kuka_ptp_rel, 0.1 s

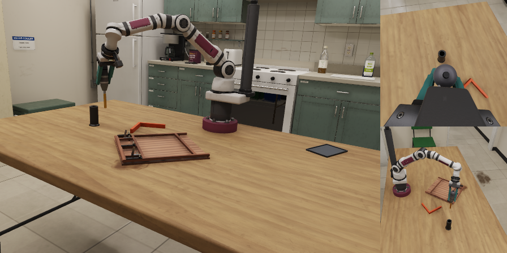R joints 30 46 60 -58 86 65, 394 -377 222, -21 -50 -84, -94 35 3, 35. Camera 1334 661 406, -82 -51 -26, -54 84 5

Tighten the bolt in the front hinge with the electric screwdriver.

PTP_REL {A1 -2.46, A2 -0.71, A3 2.22, A4 -0.08, A5 0.05, A6 2.89}
GRIP(25.4)
